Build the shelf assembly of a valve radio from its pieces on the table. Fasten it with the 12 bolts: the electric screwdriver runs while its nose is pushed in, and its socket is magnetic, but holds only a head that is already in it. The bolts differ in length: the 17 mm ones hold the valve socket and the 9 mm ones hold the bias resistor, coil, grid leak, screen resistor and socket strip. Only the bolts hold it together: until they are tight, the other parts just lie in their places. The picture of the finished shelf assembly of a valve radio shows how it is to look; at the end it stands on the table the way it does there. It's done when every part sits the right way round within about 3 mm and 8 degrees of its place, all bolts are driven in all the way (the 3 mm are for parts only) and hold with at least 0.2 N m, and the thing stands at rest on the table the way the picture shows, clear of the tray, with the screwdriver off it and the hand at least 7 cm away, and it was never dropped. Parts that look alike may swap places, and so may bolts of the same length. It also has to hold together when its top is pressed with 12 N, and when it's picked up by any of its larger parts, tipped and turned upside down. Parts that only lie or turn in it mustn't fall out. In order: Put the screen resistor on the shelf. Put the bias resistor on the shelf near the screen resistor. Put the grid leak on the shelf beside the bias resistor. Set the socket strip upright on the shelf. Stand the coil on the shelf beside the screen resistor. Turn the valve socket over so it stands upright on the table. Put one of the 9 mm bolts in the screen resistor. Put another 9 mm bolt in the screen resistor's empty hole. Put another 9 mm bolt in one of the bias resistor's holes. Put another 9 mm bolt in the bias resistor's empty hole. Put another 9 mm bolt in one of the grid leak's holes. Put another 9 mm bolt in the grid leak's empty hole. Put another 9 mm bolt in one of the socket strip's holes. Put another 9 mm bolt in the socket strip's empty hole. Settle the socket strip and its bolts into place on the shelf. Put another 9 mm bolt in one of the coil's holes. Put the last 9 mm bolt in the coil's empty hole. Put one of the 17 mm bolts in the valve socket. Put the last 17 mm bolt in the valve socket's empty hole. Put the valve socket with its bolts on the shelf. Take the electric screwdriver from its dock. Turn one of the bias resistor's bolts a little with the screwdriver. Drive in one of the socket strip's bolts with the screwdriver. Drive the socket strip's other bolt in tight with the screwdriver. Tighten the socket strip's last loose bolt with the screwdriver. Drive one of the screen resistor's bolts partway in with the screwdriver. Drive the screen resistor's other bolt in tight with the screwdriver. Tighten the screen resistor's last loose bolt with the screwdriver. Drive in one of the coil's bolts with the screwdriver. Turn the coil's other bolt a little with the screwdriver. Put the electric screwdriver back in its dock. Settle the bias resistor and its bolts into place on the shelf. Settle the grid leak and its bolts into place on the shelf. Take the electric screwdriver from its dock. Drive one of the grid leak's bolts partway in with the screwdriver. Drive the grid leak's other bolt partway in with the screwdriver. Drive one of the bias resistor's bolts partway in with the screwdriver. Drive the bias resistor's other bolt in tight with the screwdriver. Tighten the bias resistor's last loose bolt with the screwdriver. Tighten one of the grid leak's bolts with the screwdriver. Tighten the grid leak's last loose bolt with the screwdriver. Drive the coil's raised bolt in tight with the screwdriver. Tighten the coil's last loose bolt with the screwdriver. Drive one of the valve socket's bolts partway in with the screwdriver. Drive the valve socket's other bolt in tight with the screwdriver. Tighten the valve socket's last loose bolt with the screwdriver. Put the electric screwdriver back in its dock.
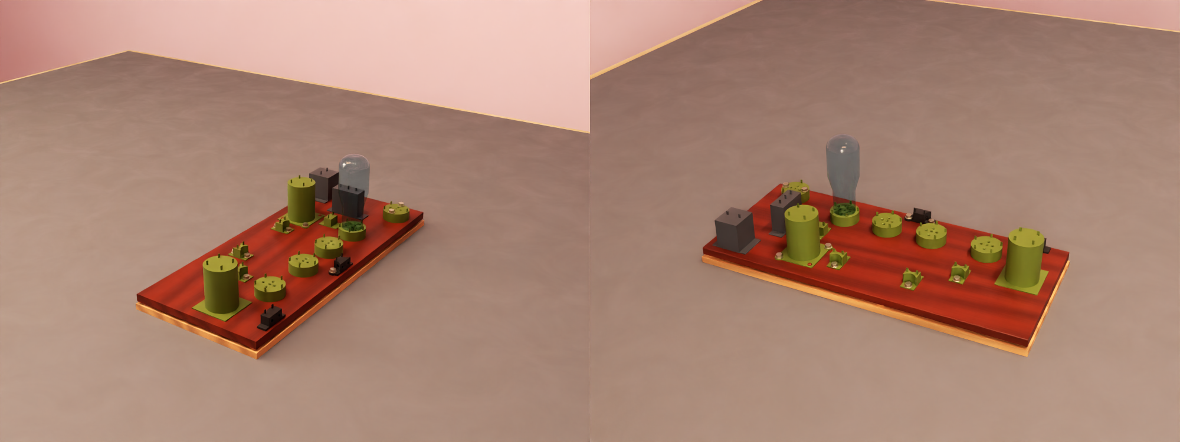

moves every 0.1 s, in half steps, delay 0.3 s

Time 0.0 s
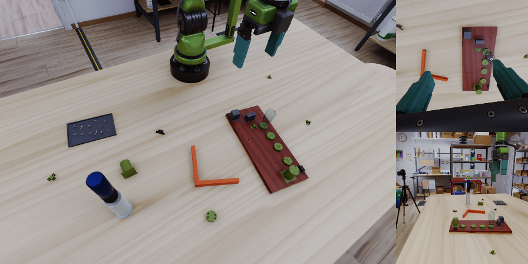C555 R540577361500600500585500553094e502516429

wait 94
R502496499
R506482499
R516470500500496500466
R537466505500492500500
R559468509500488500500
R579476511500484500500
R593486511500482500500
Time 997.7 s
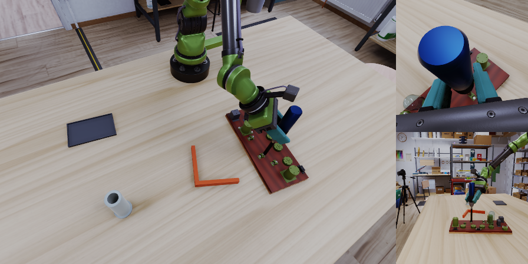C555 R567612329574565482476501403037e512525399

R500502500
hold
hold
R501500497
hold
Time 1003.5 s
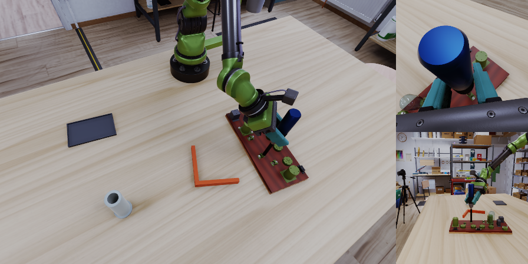C555 R567613329574565483476501403037e513526398

R502504499
R502502499
R503500501
hold
hold
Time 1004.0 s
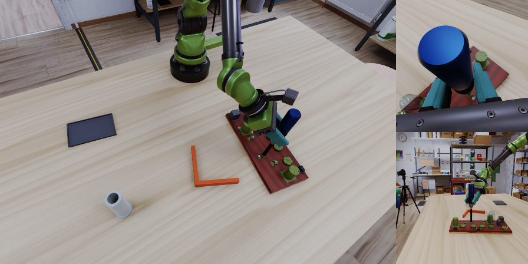C555 R567613329574565483476501403037e513526398

hold
hold
hold
hold
hold
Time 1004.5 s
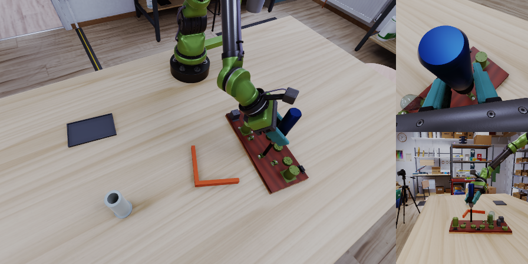C555 R567613329574565482476501403037e513526398

R504502498
hold
R502500499
R503500501
R504502503
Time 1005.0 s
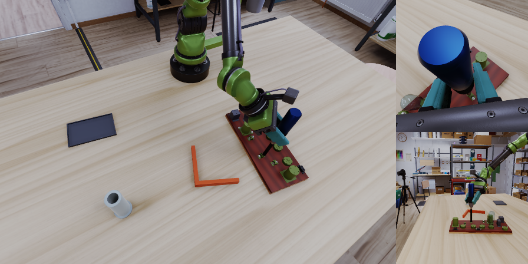C555 R567613329574565483476501403037e513526398

hold
R502502504
R499502503
hold
R498504501
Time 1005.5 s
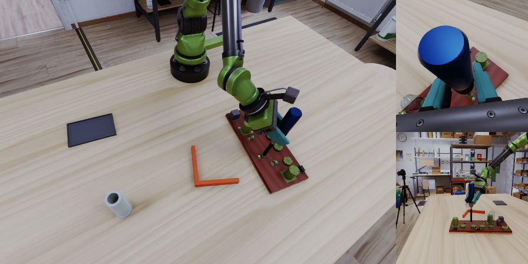C555 R567612329574565482476500403037e513526398

R497504499
hold
R501502497
hold
R503502496
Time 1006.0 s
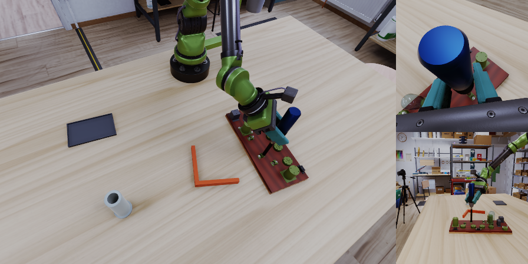C555 R567612329574565482476501403037e512526398

hold
R504502498
R503502501
hold
R503502501
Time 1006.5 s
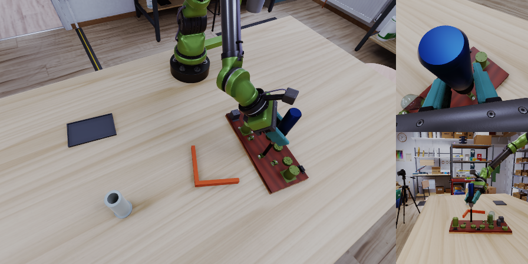C555 R567612329574565483476502403037e513526398

R501502502
hold
hold
hold
hold
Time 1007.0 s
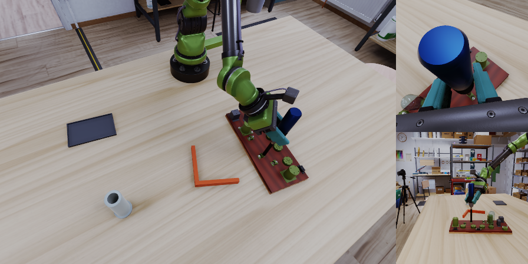C555 R567612329574565482476501403037e512526398

hold
hold
hold
hold
hold
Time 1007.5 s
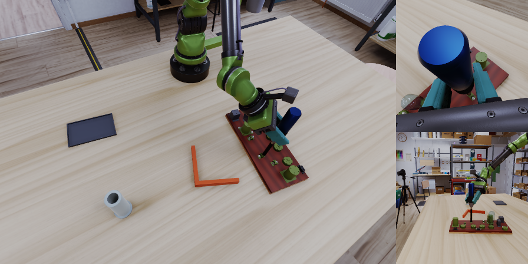C555 R567612329574565482476501403037e512526398

hold
hold
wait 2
R502504499
R500504500
R500504500
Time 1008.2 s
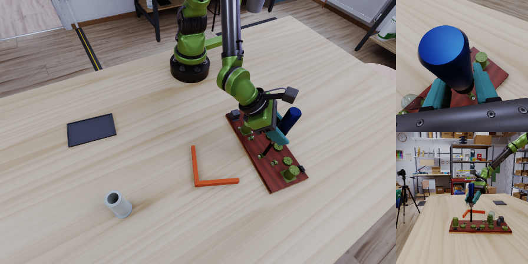C555 R567612329574565482476501403037e512526398

hold
hold
hold
hold
hold
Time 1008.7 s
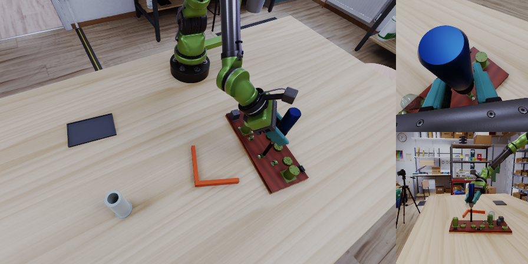C555 R567613329574565482476501403037e512526398

hold
R500506500
R500508500
R500510500
hold
R501508502
R501508502
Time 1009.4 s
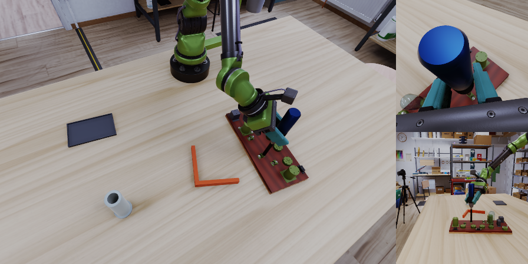C555 R567613329574565482476501403037e512526398

hold
hold
hold
hold
hold
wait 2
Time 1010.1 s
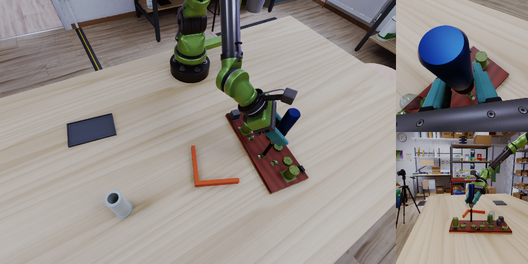C555 R567613329574565482476501403037e512526398

hold
hold
hold
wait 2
R500504500
R500502500
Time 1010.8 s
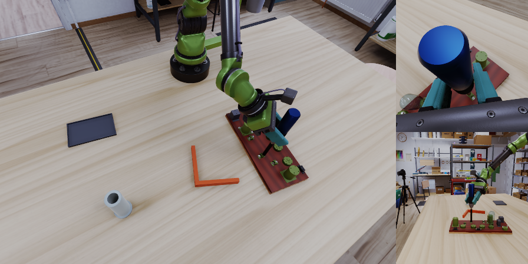C555 R567613329574565482476501403037e512526398

R500502500
hold
hold
hold
hold
hold
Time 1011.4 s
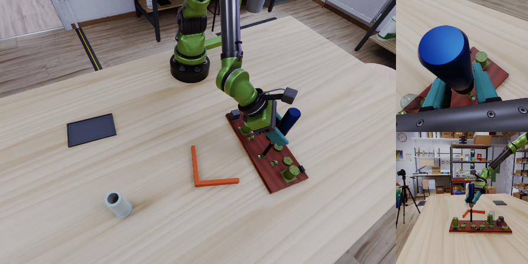C555 R567613329574565482476501403037e512526398

hold
R500502500
R500494500
R500484500
R500478500
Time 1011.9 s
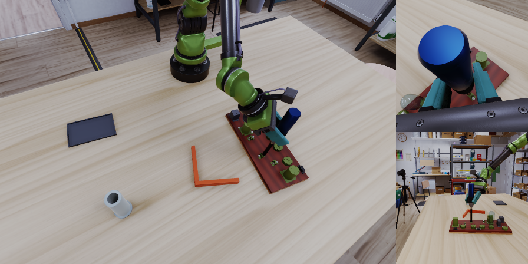C555 R567613329574565482476501403037e512526398

R501476497
R505480488
R507484480
R503490485
hold
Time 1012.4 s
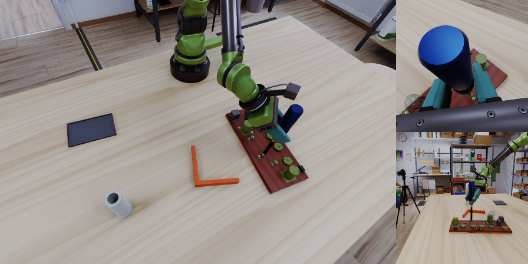C555 R567609329574565482476501403037e512525400

hold
R500500500
hold
hold
hold
hold
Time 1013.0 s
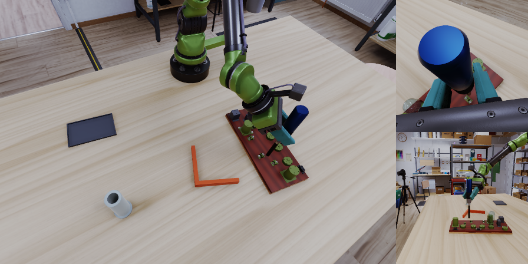C555 R568607326574565482476501403037e512525399

hold
hold
hold
hold
R500498500
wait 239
R500498500
R507490496
R517482489
R532484480
R543494474499500498500
R538506477
R523514483
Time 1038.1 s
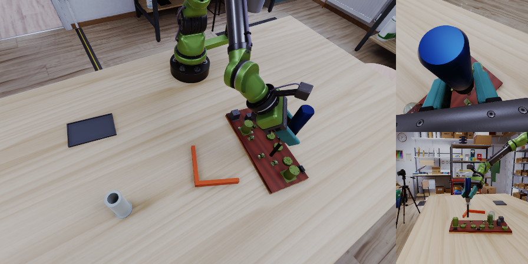C555 R570605324574565482476501403037e513526399

R511510492
R504502498
hold
hold
hold
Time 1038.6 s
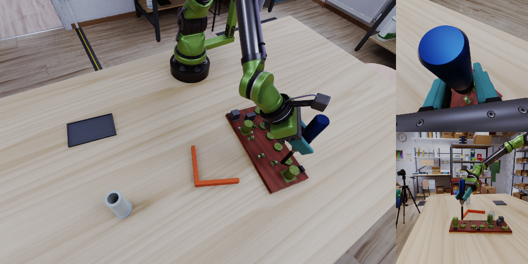C555 R578607320575564482476500403037e517529394

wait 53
R501492502
R501480506500498500500
R505474522500496500500
R510472543500494500500
R517482564500490500500
R524490578500488500500
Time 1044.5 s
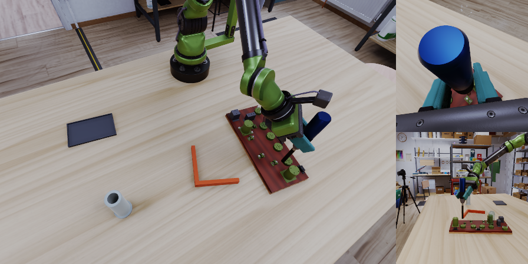C555 R578604321575564483477500403037e517529395

R526500577500488500500
R520508566500488500500
R515516549500490500500
R508522532
R505522518
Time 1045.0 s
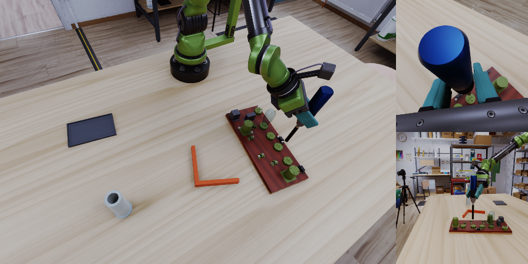C555 R583602339576564489486500401037e515523405

R502516508500498500500
R498508501
hold
hold
hold
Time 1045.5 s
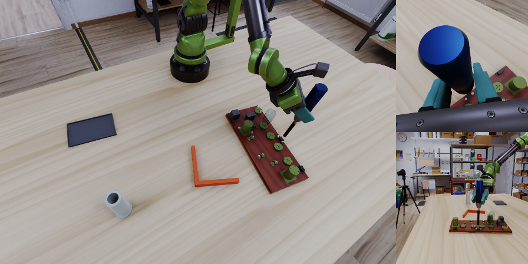C555 R585607345576564492490500400037e515523406

hold
R500500500
hold
hold
R500498500
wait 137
R497502506
R492506511
R492510514
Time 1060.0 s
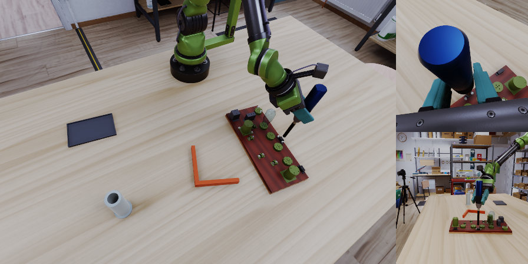C555 R585607345576564492490500400037e515523406

R492512514
R494514510
R497514506
R499510503
R498504501
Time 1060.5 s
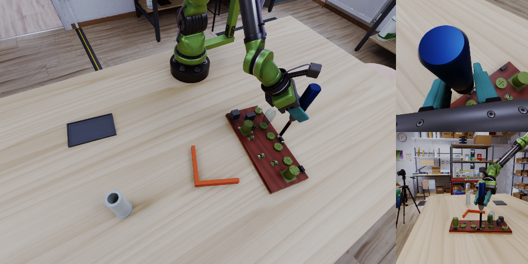C555 R583610348576564492490499400037e514522406

R498502501
R500502500
hold
hold
R500500500
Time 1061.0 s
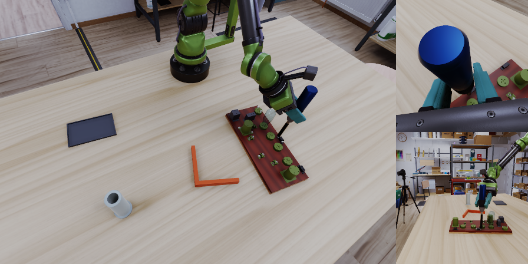C555 R583612349576564492490500400037e515523406

R502500499
hold
R502500499502500499500
hold
R502502499
R504502498
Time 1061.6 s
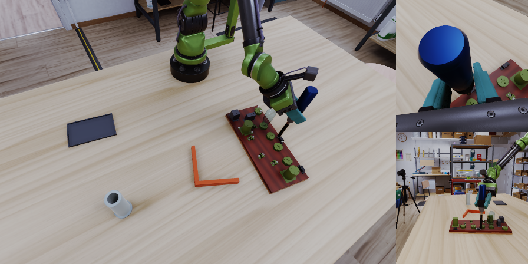C555 R583612348576565492490500400037e515523405

hold
hold
hold
R499502498
hold
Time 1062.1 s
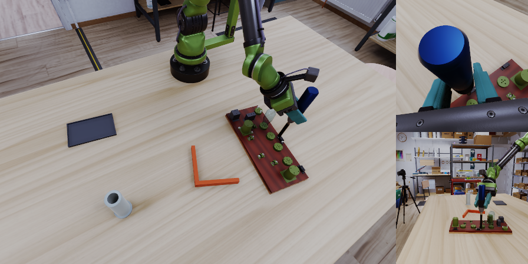C555 R584612348576565493490500400037e515523405

hold
R500504500
hold
R501502502
hold
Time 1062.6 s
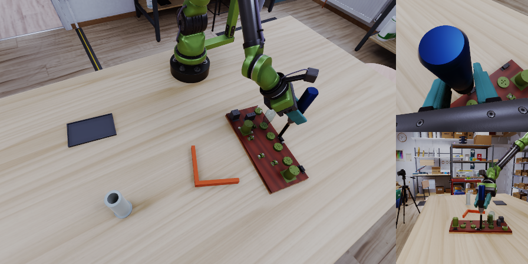C555 R583612348576564493490500400037e515523404

hold
hold
hold
hold
R501504502
